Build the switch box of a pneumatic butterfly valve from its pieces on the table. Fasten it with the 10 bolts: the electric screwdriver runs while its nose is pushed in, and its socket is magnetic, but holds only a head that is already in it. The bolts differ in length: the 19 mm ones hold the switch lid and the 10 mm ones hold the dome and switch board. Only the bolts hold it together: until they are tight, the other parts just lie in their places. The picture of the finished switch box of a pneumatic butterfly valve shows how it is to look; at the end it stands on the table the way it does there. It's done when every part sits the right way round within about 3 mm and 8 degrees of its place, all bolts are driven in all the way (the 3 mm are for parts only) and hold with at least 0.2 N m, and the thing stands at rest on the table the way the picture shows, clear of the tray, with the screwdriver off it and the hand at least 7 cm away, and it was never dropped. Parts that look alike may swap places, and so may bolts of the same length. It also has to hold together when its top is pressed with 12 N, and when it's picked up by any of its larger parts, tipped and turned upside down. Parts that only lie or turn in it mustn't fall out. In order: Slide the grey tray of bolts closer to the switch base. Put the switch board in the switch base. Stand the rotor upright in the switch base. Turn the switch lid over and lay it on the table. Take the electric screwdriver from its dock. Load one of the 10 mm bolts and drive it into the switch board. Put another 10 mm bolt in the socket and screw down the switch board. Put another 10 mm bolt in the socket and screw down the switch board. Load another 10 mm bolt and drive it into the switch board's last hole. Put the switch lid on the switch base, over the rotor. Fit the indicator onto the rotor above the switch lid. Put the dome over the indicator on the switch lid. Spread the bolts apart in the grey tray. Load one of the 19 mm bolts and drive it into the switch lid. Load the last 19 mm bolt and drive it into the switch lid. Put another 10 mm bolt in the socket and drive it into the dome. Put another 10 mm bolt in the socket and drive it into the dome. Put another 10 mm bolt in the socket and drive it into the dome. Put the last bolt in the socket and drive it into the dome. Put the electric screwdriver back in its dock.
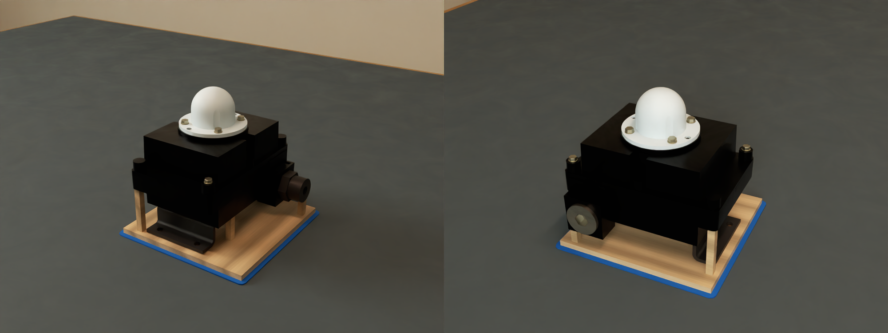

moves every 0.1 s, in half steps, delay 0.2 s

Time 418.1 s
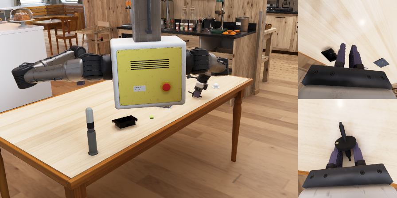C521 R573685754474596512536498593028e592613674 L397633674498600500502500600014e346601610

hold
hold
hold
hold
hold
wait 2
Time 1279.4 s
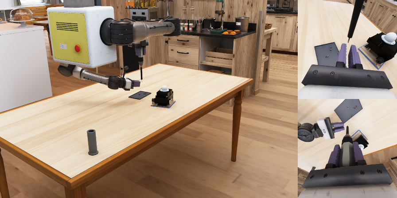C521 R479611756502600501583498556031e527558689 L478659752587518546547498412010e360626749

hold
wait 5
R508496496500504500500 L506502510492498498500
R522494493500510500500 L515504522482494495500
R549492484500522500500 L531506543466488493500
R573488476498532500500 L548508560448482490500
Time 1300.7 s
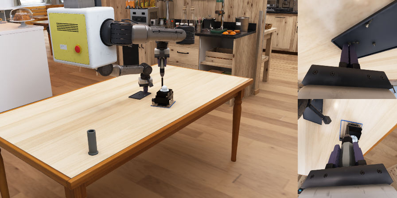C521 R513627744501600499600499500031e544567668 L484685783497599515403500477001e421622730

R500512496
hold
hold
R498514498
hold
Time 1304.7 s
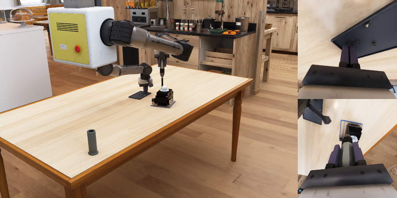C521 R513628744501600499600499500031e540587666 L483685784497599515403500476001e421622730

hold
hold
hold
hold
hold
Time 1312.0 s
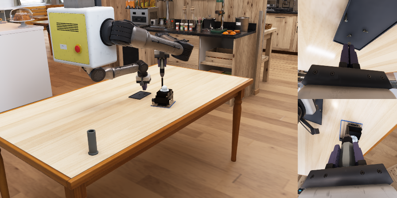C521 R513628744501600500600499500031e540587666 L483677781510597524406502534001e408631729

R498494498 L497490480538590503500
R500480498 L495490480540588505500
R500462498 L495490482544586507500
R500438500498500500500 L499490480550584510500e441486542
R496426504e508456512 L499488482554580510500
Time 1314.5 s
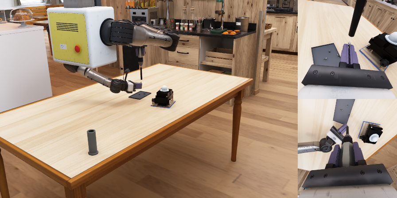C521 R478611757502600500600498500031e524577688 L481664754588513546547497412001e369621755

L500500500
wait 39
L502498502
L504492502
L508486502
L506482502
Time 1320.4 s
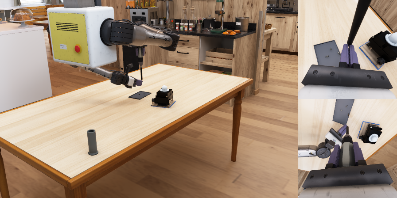C521 R479611757503600501600497500031e524577689 L481659754583533544548498412001e370614762

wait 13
R500500500500494502500 L500498500
R500500500500466502500
R500500500500436502500
R500500500500430502500
R500500500500440502500
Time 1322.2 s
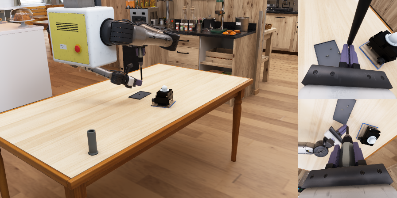C521 R479611757502600501599498515031e524577688 L481659754583533544548498412001e370614762

R498500500500454500500e512446502
R498500500500508500500e514438504
R502498502500568500500 Le504496504
R500500502500604502500
R498498500500612502500
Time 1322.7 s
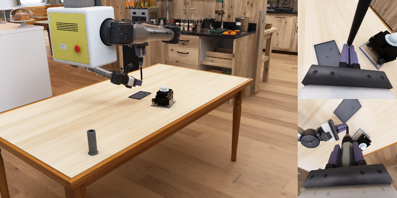C521 R479611757502600501592498540031e526568689 L481660754583533544548498412001e370614762

R498504500502612500500
R500500500500606500500
R500498500500572502500
R500498502500532502500 L502498502
L502498502
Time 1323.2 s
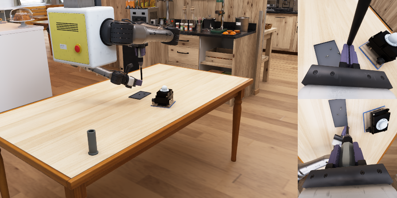C521 R479611758503600499586497449031e525570689 L481659754584532544548498412001e370613762

R498498500
L500496502
hold
hold
L502498500
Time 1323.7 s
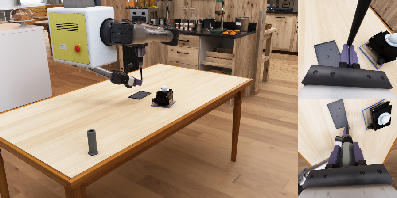C521 R479611758503600500583497444031e525570689 L481659754583533544548498412001e370613762

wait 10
L500500500
R500500500500498502500 L500502500
R498500500500468502500
R498500500500426502500
R500498500500396502500e506486498
R500498500498388504500
R500498500498400502500
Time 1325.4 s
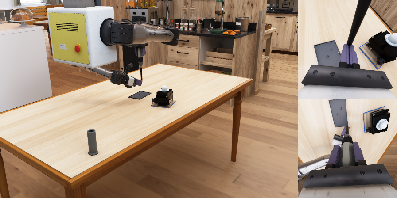C521 R479611758503600500594497465031e525570689 L481659754583533544548498412001e370613762

R500498500500416502500
R500498500500430502500e504486498
R500498500500444502500e506448502
R500498500500470500500e504430504 L502498502
R500498500500490502500e502444504 Le500500502
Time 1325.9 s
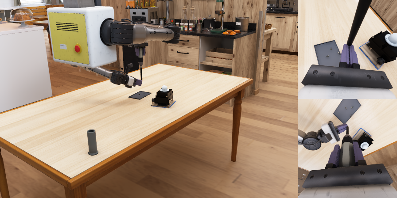C521 R478611756502600501589498545031e526567689 L481659754583533544548498412001e370613762

hold
hold
hold
hold
hold
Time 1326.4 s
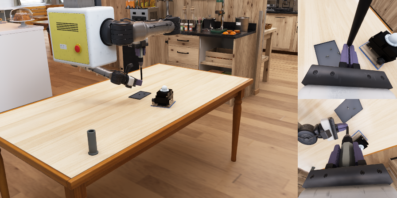C521 R478611756502600501582498557031e527557689 L481659754583533544548498412001e370613762

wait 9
L502500500500500500515
L502500500500500500508
hold
hold
hold
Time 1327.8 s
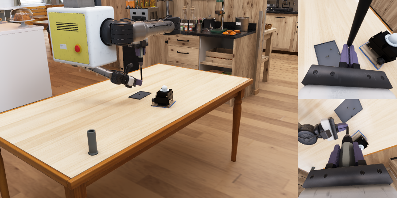C521 R479611756502600502582498557031e527557689 L481659754583533544548498412001e370613762

hold
L498500500
L494502498
L490506496
R500498500500500498500 L486508492
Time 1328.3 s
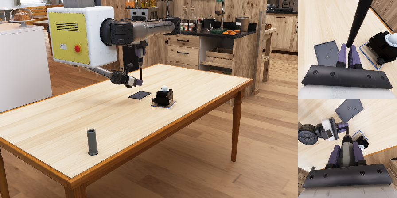C521 R478611756501600501582499557031e527557689 L481659754584533544548498412009e370613762

L486506492
L492504494
hold
hold
hold
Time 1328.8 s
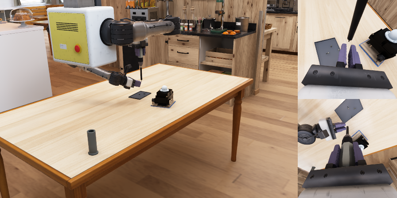C521 R478612756501600501582498557031e527557689 L479660753583533544548498412009e368614761

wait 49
R504496498 L500500502498500502500
R514494488500506500500 L502504506492500510500
R527492475500514500500 L506510512481496521500
R545490457500524500500 L509518520465490535500
R560488444500532500500e556488442 L509522524453484545500
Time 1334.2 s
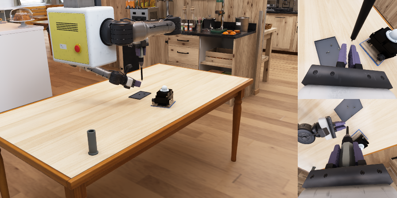C521 R480611754501600501584498554031e528557688 L479661754582538543548496412009e368613762

R572486434500538500500 L511524528441472544500
R576484428500542500500 L511524530435456540500
R580484422500544500500e561488412 L509524528433442532500
R580484422500544500500 L509518524437432524500e548498502
R572496432500538500500e545492417 L509516524445424518500
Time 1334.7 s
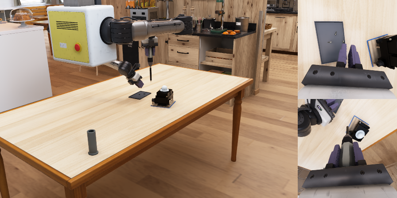C521 R496608739502600501597498526031e542555673 L482667761552580531572479433009e381601769

R556512446498530500500 L507516522452418514500e536526487
R533524467500518500500e517504463 L507510522458412509500
R516548487498508500500 L507516522464408507500
R502542496500502500500 L509510520470406505500
R498532498 L509512518474404505500
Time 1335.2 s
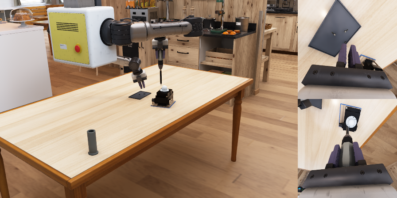C521 R510611726502600501600498500031e552555654 L485670768524596516596475508009e392604766

R500514498 L509510518478404503500
R500504500 L509510516480404501500
L509508516484404499500
L507508516486402500500e525512483
L507508516488402500500
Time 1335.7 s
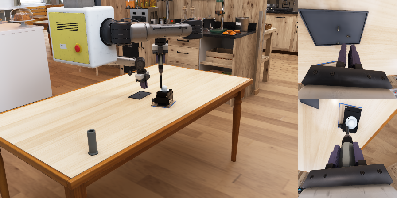C521 R510617725502600501600498499031e552558654 L486673775510599509556487582009e400609759

L509506516490404498500
L510506514490406498500
L508508512492408498500
L506506510494426498500
L504502508496450498500
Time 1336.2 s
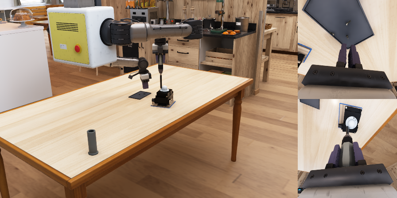C521 R510617725502600501600498499031e552558654 L487676779505600504466498594009e406613753

L502500506498474498500
hold
hold
hold
hold
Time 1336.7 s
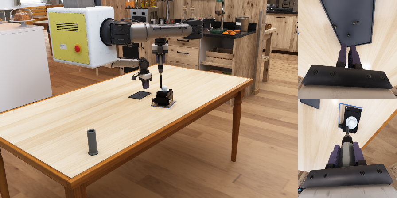C521 R510617725502600501600498499031e552558654 L487676780506600504445500584009e407613752

L500500500
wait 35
L500502500
R500500502 L500512500500498500500
R500502502 L502526502
L504538502500496500500
R502500500 L504540502500496502500
R500500500 L502530500500496500500
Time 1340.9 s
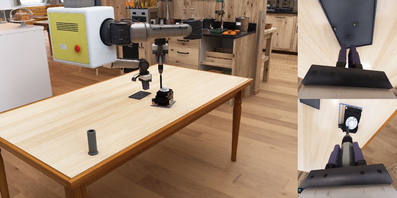C521 R510617726502600501600498499031e552558654 L487678780505600504445500583009e408614751

L502518502
R498500500 L500512502
R500500500 L502508500
L502504498
L502504500
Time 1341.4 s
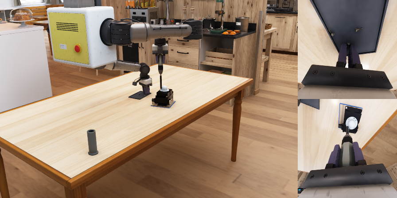C521 R510618726502600501600498499031e552559654 L487686781505600504442500582009e412615748

hold
L502504498
L502504498500500500491
hold
hold
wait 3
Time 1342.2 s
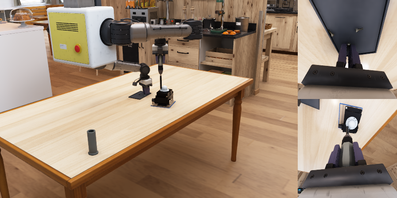C521 R510618726502600501600498499031e552559654 L487686781505600504442499582009e412615748

hold
hold
L502504496
hold
hold
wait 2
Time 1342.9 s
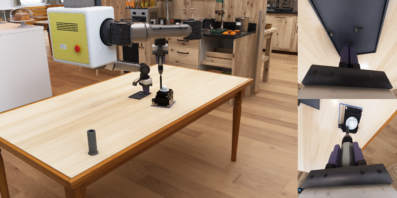C521 R510618726502600501600498499031e552559654 L487686781505600504442499582001e412615748

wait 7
R502498498
R502500496
hold
hold
R500500498
R502502500
R502502500
R502502500
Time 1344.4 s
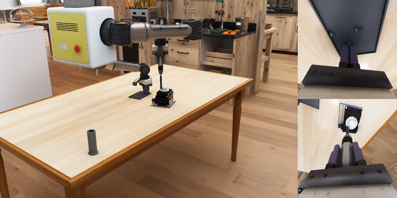C521 R510618725502600501600498499031e552559654 L487686781505600504442499582001e412615748

hold
hold
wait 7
R502500498
R502506498
R502510498
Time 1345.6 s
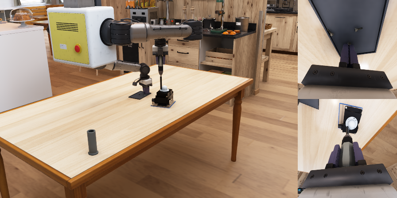C521 R510619725502600501600498499031e552559654 L487686781505600504442499582001e412615748

R500512500
R500514498
hold
R500508496
hold
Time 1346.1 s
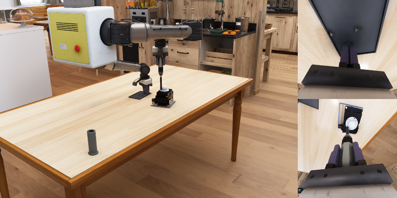C521 R510620725502600500600498499031e552560654 L487686781505600504442499582001e412615748

R500508496
R500510496
hold
hold
hold
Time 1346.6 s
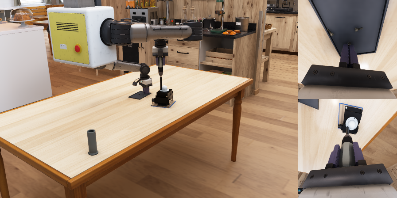C521 R510621725502600501600498499031e552560654 L487686781505600504442499582001e412615748

hold
R500510496
hold
hold
R500510496
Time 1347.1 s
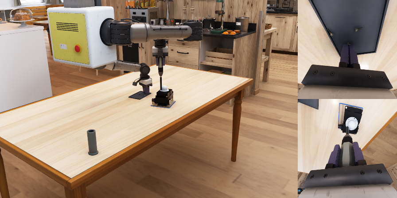C521 R510621725502600501600498500031e552560654 L487686781505600504442499582001e412615748

R500512496
hold
hold
hold
R500512498
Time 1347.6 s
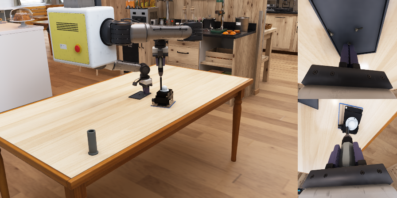C521 R510621725502600501600498500031e552561654 L487686781505600504442499582001e412615748

hold
hold
hold
hold
R500512496
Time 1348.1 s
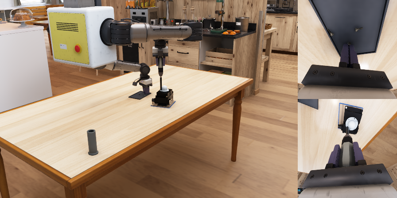C521 R510621725502600501600498500031e552561654 L487686781505600504442499582001e412615748

hold
hold
hold
hold
R500512496
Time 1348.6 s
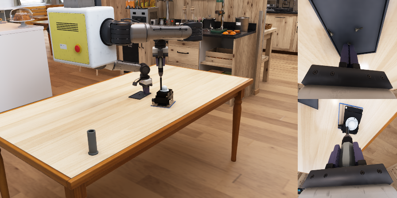C521 R510621725502600501600498500031e552561654 L487686781505600504442499582001e412615748

hold
hold
R500512496
hold
hold
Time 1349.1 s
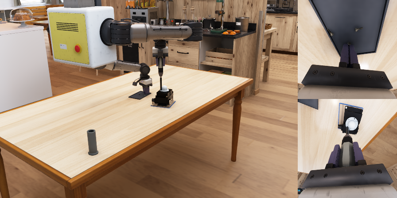C521 R510622725502600501600498500031e552561654 L487686781505600504442499582001e412615748

hold
hold
hold
hold
hold
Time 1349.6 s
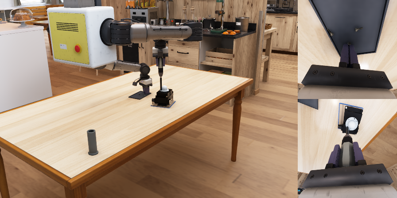C521 R510622725502600501600498500031e552561654 L487686781505600504442499582001e412615748

R500512496
hold
hold
hold
hold
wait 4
